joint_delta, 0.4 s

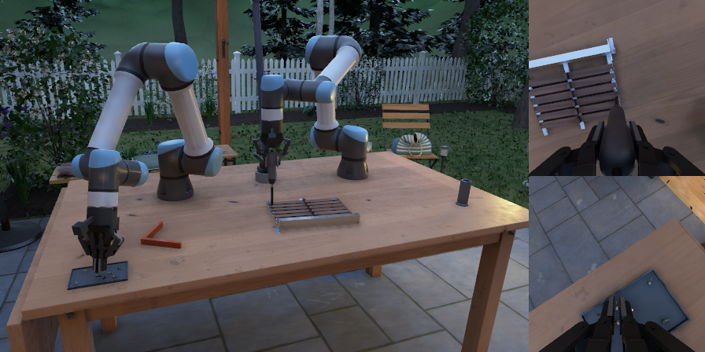R joints -39 26 114 160 85 -4, 636 -682 55, 32 -14 -94, -55 -83 -6, 6. L joints 48 15 95 110 91 29, 349 -99 204, 2 1 -100, -33 -94 -1, 34. Camera 1639 -570 612, -90 31 -32, 32 95 1

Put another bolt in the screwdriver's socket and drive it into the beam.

R500500500500500500502 L501500503503500501490
